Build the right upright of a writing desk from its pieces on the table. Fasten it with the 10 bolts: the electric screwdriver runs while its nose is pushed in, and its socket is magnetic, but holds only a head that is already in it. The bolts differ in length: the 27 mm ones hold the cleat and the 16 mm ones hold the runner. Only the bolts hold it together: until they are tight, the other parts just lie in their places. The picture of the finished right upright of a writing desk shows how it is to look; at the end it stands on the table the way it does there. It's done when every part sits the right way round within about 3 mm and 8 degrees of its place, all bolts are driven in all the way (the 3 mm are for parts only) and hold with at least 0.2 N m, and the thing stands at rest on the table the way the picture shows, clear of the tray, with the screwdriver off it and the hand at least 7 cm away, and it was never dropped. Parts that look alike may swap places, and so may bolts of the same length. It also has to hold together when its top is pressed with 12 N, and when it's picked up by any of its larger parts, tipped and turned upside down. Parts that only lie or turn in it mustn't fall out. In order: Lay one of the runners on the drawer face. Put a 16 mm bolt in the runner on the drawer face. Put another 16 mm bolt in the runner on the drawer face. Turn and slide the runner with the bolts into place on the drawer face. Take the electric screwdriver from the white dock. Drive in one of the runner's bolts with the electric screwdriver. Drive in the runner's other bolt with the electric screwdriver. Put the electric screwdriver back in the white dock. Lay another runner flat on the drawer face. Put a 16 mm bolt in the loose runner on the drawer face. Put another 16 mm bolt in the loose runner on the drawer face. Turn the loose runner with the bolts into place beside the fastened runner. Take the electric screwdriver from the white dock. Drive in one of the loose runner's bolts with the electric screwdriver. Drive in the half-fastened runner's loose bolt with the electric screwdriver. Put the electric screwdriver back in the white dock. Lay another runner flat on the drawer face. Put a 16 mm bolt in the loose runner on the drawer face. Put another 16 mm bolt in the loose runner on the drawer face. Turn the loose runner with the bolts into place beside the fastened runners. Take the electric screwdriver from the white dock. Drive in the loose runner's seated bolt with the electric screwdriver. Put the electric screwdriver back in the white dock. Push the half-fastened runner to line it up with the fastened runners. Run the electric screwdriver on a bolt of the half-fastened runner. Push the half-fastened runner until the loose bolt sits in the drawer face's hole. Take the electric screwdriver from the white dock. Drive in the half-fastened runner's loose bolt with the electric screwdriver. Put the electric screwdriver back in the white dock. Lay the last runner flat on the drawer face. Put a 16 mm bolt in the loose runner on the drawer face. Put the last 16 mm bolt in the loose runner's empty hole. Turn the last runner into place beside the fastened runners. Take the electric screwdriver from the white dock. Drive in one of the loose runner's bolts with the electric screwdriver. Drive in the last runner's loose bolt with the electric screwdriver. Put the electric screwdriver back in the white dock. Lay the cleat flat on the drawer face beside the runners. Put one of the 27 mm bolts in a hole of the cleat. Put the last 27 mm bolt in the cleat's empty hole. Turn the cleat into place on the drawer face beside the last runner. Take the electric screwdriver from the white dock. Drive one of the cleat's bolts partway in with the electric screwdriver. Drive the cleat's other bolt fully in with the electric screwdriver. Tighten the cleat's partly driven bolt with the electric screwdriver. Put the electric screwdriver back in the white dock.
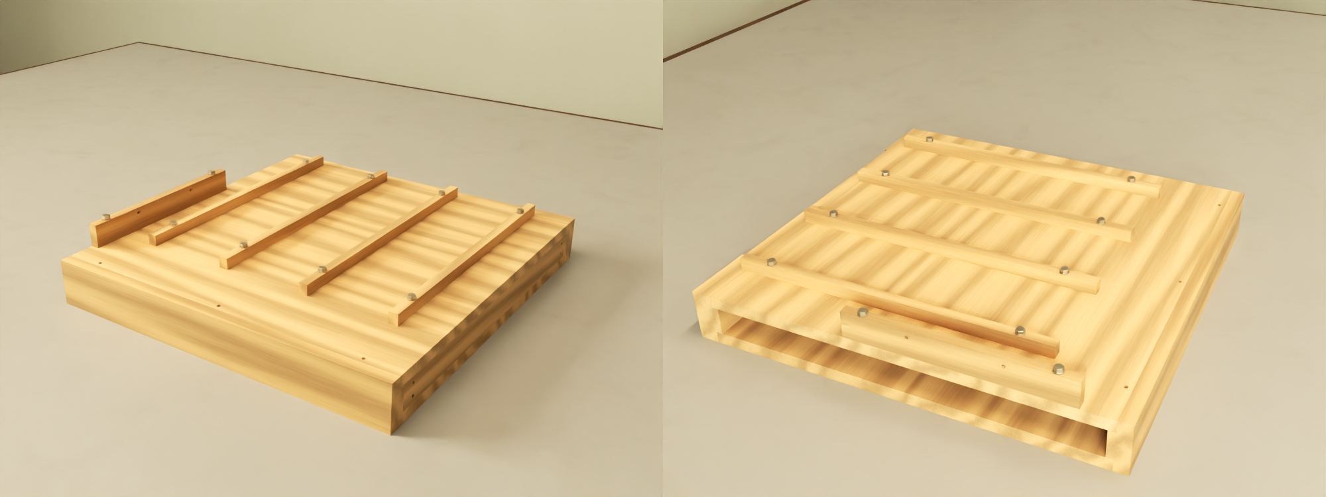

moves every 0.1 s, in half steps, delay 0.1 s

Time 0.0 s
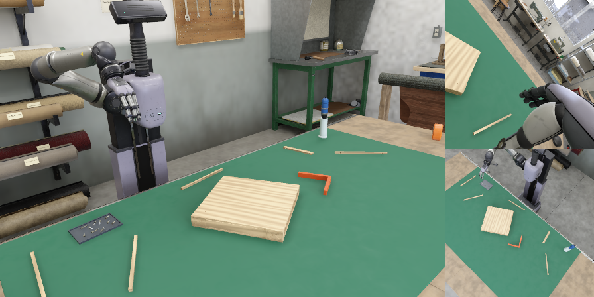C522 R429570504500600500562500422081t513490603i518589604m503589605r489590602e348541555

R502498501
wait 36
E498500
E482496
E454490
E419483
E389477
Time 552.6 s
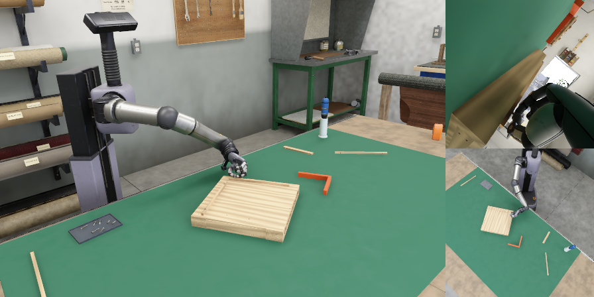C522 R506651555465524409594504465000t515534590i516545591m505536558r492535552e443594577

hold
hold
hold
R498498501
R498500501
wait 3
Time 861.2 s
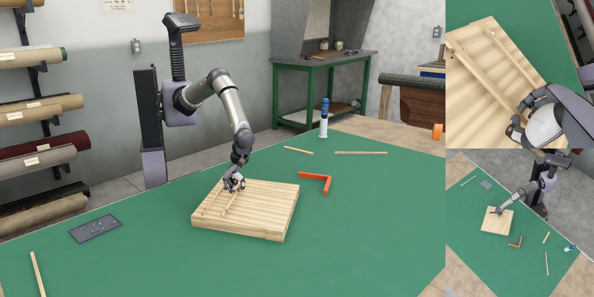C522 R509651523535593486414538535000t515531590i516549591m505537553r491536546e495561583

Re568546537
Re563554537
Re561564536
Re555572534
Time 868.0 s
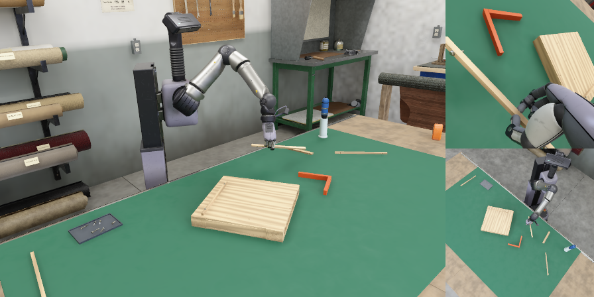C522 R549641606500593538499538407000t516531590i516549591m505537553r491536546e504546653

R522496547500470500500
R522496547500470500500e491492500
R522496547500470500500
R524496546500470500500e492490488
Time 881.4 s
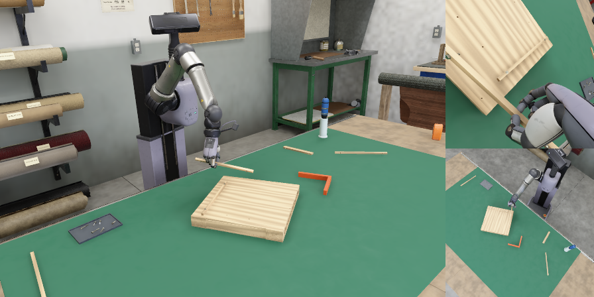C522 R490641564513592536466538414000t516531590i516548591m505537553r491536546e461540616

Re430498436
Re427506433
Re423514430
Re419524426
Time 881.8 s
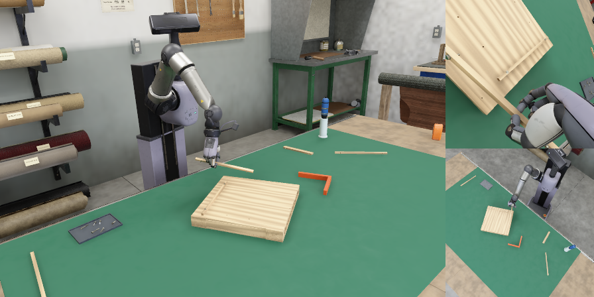C522 R490641564513592536466538414000t516531590i516548591m505537553r491536546e450539606

Re415536422
Re414548420
Re416560421
R502498501e420574422
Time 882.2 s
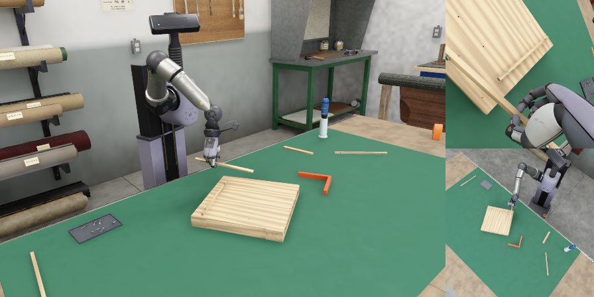C522 R490641564513592536466538414000t516531590i516548591m505537553r491536546e437544594

Re424586428
Re431594432
Re438600441
Re453586455
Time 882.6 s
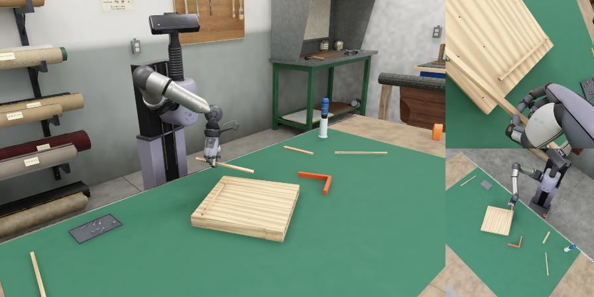C522 R490641565513592536467538414000t516531590i516548591m505537553r491536546e425556582

hold
R498498499
hold
R499498502
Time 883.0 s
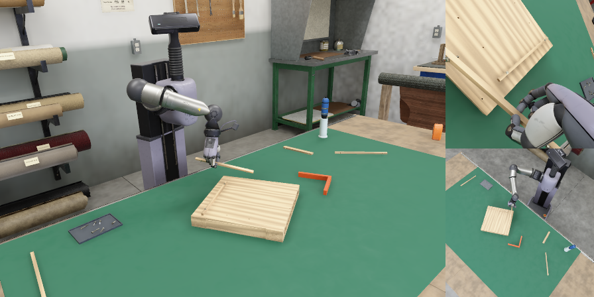C522 R490641564513592536466538414000t516531590i516548591m505537553r491536546e420566577

hold
hold
hold
R501502503
R504516501
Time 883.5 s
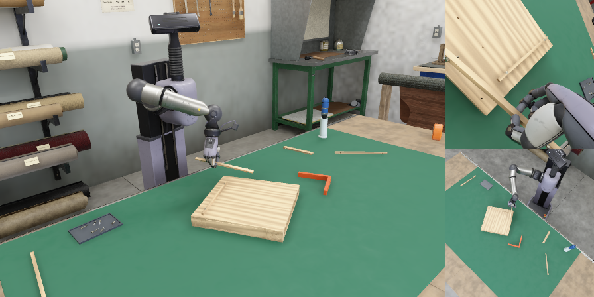C522 R490641564513592536466538414000t516531590i516548591m505537553r491536546e420567577

R506530500503500499500
R506540500510500495500
R504542499517502494500
R500536500522502491500
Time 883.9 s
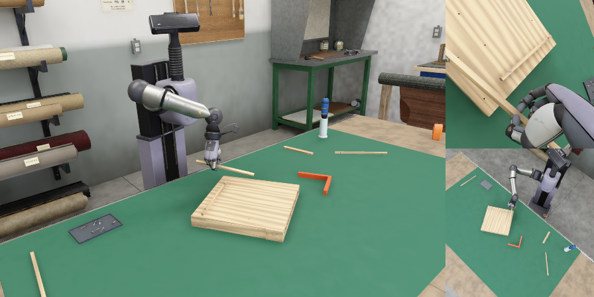C522 R490644564514592537467540415000t516531590i516548591m505537553r491536546e421568576

R498528499526500488500
R498520499528500489500
R500514500530500488500e482532491
R500508500529500489500
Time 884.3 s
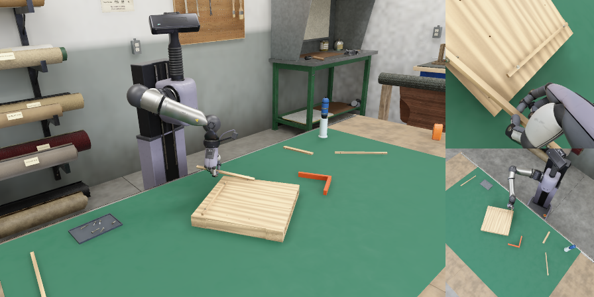C522 R490649564519585549469552421000t516531590i516548591m505537553r491536546e419572575

R500506500530500488500
R500502500528500489500
R500502500528500489500
R500502500528500489500
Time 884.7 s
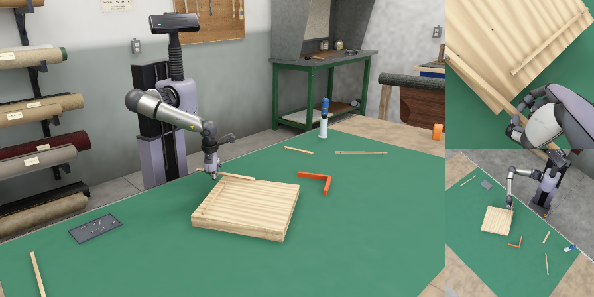C522 R491651564523575562472566431000t516531590i516548591m505537553r491536546e417576574

R500502500530500488500
R500502500530500488500
R500502500530500488500
R497502501529500489500
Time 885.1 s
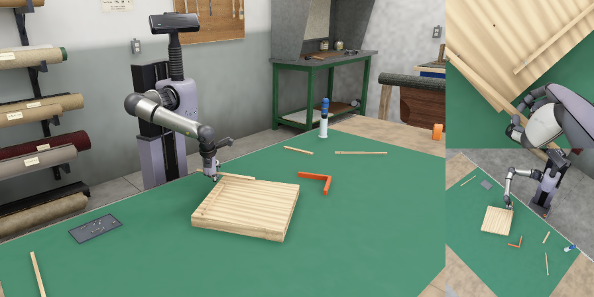C522 R491651564528562573477578442000t516531590i516548591m505537553r491536546e416579573

R497502501529500489500t501505498
R497500501529500489500
R500500500528500489500
R500500500528500489500
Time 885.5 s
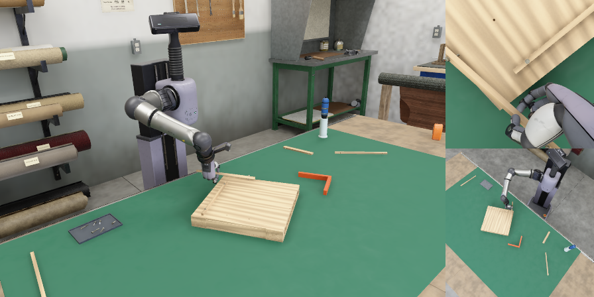C522 R491651565531548582482588456000t516531590i516548591m505537553r491536546e417582572

R502502501529500489500
R500502500530500488500
R499502502530500488500
R499502502528500489500
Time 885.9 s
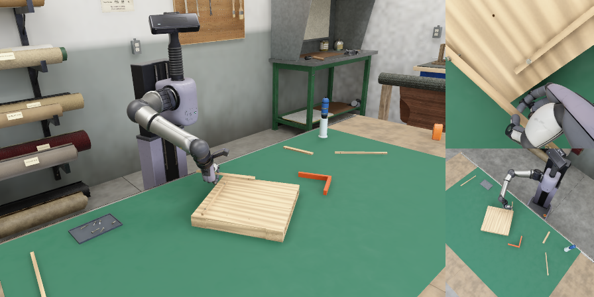C522 R491650565533532589487595470000t516531590i516548591m505537553r491536546e419586572

R499500502522500491500
R501500503515500495500
hold
hold
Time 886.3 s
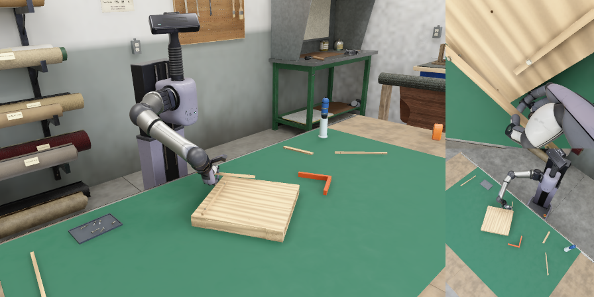C522 R491650565535519592492598483000t516531590i516548591m505537553r491536546e421589571

hold
R499498502
hold
hold
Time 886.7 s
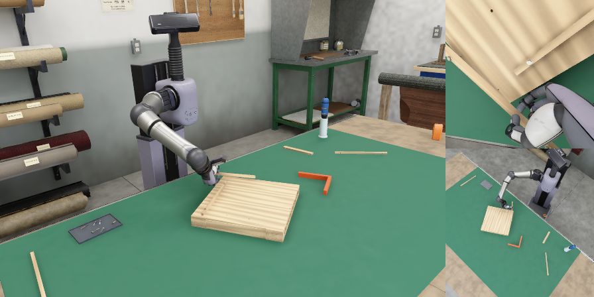C522 R491650565535517592493598484000t516531590i516548591m505537553r491536546e421589571

hold
hold
hold
hold
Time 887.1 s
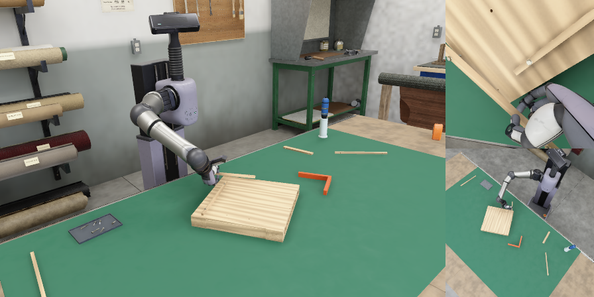C522 R491650565535517592493598484000t516531590i516548591m505537553r491536546e421589571

hold
hold
hold
hold
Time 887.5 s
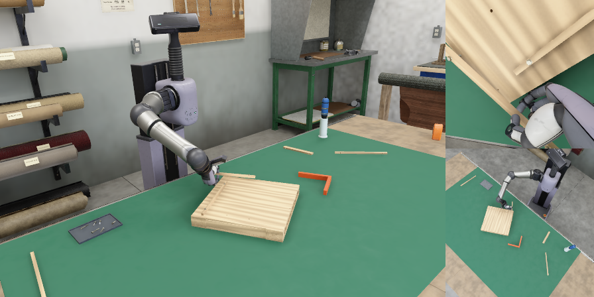C522 R491650565535517592493598484000t516531590i516548591m505537553r491536546e421589571

hold
hold
hold
hold
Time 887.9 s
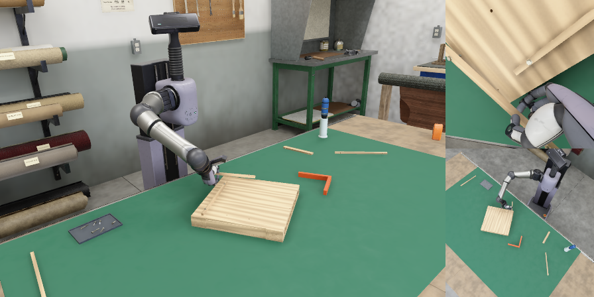C522 R491650565535517592493598484000t516531590i516548591m505537553r491536546e421589571

hold
hold
hold
hold
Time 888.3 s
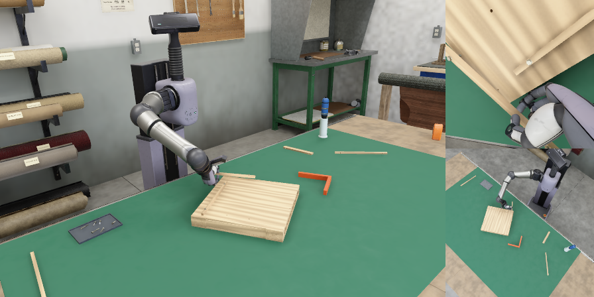C522 R491650565535517592493598484000t516531590i516548591m505537553r491536546e421589571

hold
R499502502
R501510503
R501518503
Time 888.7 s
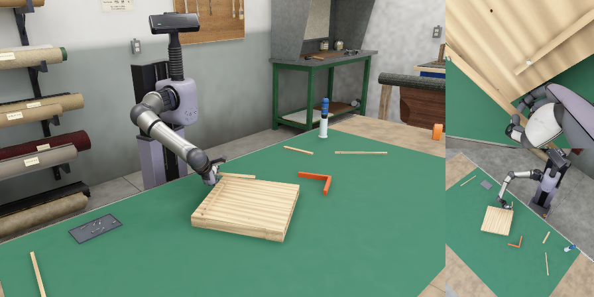C522 R491650565535517592493598484000t516531590i516548591m505537553r491536546e421589571

R501520504
R499516504
hold
hold
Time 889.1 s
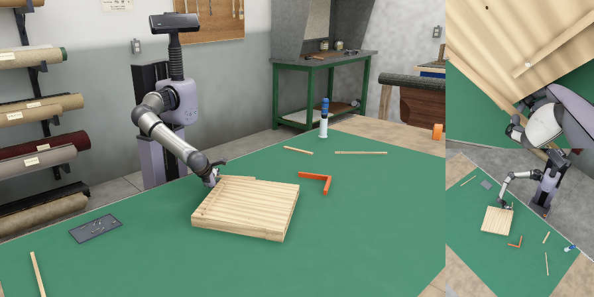C522 R491653565535517592493598484000t516531590i516548591m505537553r491536546e422590571

hold
hold
hold
hold
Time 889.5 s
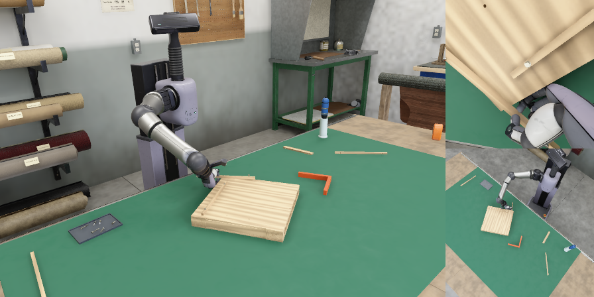C522 R491654565535517592493598484000t516531590i516548591m505537553r491536546e422590571

hold
hold
hold
hold
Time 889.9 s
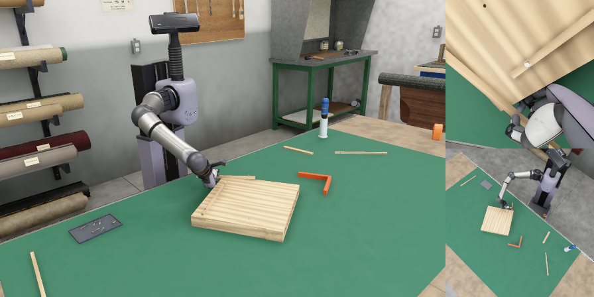C522 R491654565535517592493598484000t516531590i516548591m505537553r491536546e422590571

hold
hold
hold
hold
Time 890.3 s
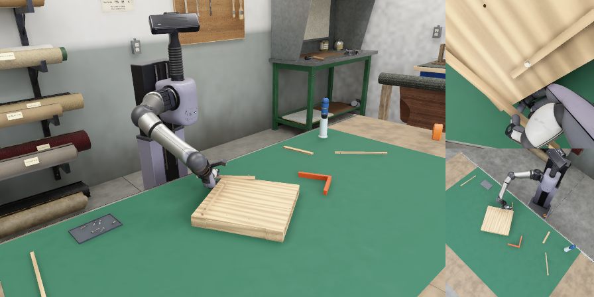C522 R491654565535517592493598484000t516531590i516548591m505537553r491536546e422590571

hold
hold
hold
hold
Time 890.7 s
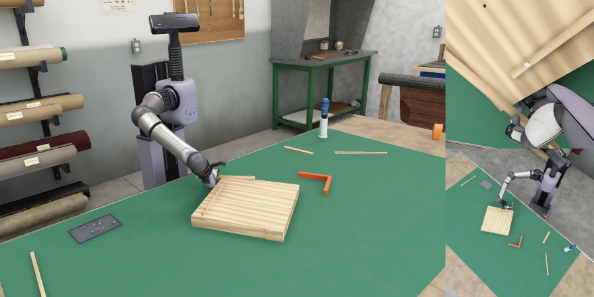C522 R491654565535517592493598484000t516531590i516548591m505537553r491536546e422590571

hold
hold
hold
hold
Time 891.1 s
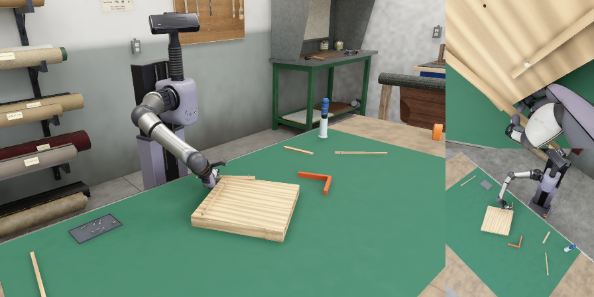C522 R491654565535517592493598484000t516531590i516548591m505537553r491536546e422590571

hold
hold
hold
hold
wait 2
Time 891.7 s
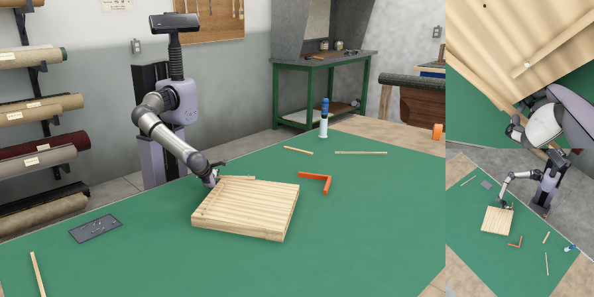C522 R491654565535517592493598484000t516531590i516548591m505537553r491536546e422590571

hold
hold
hold
hold
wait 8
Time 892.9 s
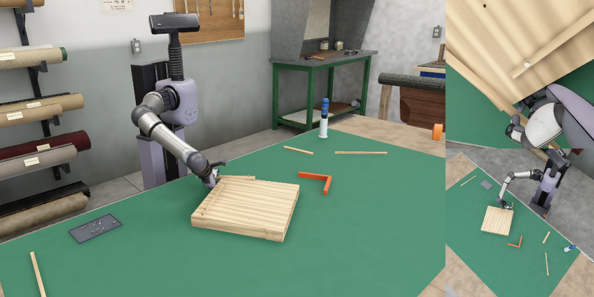C522 R491654565535517592493598484000t516531590i516548591m505537553r491536546e422590571

hold
hold
hold
hold
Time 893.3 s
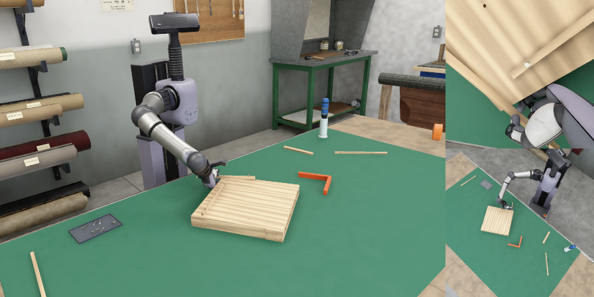C522 R491654565535517592493598484000t516531590i516548591m505537553r491536546e422590571

hold
hold
hold
hold
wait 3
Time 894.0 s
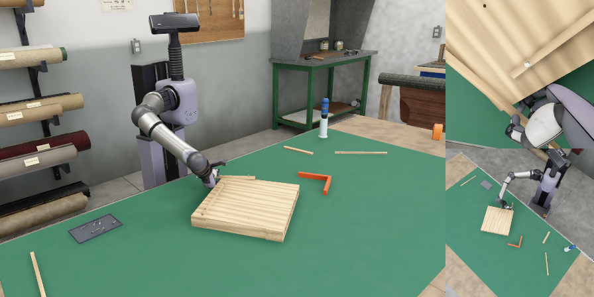C522 R491654565535517592493598484000t516531590i516548591m505537553r491536546e422590571

hold
hold
hold
hold
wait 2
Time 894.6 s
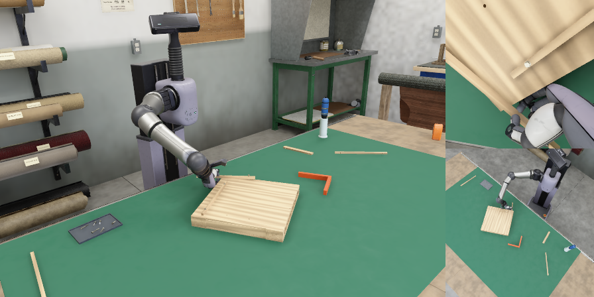C522 R491654565535517592493598484000t516531590i516548591m505537553r491536546e422590571

hold
hold
hold
hold
hold
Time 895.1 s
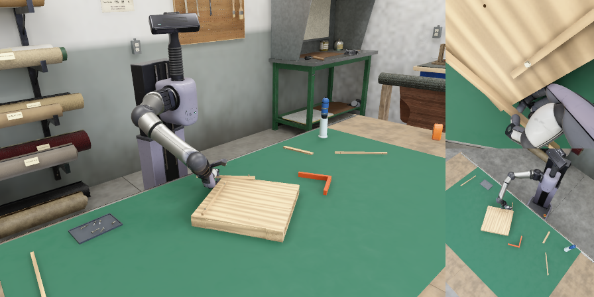C522 R491654565535517592493598484000t516531590i516548591m505537553r491536546e422590571

hold
hold
hold
hold
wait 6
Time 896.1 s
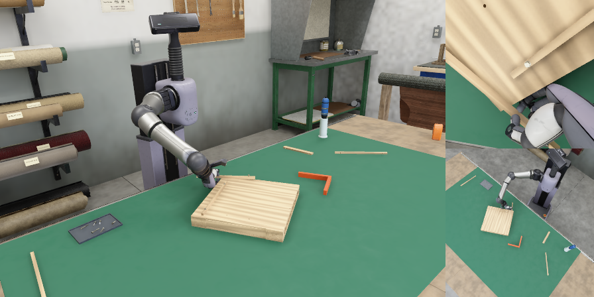C522 R491654565535517592493598484000t516531590i516548591m505537553r491536546e422590571

hold
hold
hold
hold
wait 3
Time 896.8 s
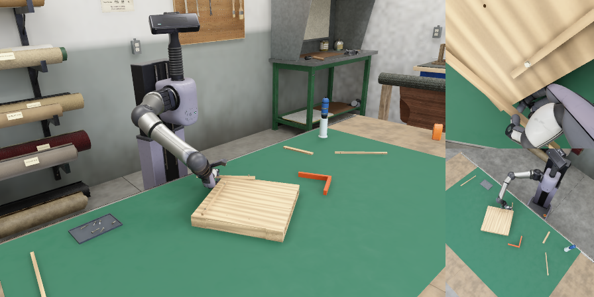C522 R491654565535517592493598484000t516531590i516548591m505537553r491536546e422590571

hold
hold
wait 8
Rt502505497
hold
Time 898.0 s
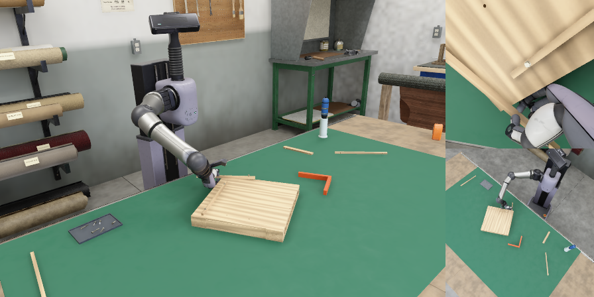C522 R491654565535517592493598484000t516531590i516548591m505537553r491536546e422590571

Ri500496498
hold
hold
hold
